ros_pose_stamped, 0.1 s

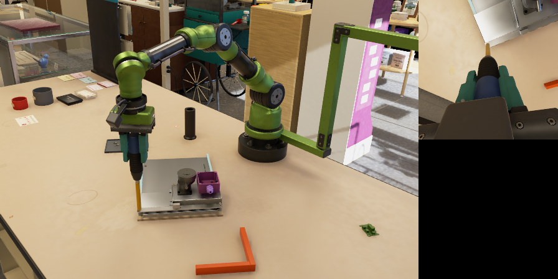R 536 52 187, -1 -1 -100, -69 72 0, 32. Camera 991 820 658, -60 -67 -44, -75 66 2
pose: {position: {x: 0.5364, y: 0.0518, z: 0.1866}, orientation: {x: 0.373, y: -0.928, z: 0.003, w: 0.006}}
gripper: {position: 0.0317}

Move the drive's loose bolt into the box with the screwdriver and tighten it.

pose: {position: {x: 0.5362, y: 0.0517, z: 0.1824}, orientation: {x: 0.373, y: -0.928, z: 0.003, w: 0.007}}
gripper: {position: 0.0000}
